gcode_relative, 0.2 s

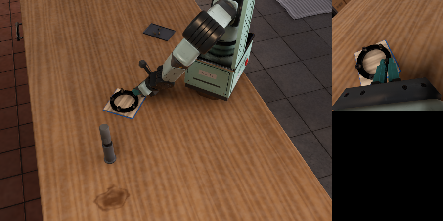R 263 243 817, 67 -10 -74, -16 -99 -1, 11. Camera -339 1163 1928, 30 -59 -75, -89 -45 0

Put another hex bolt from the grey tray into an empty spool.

G91 G1 X-0.2 Y-0.1 Z-1.2 A-0.2 B0.4 C0.0 S0.1
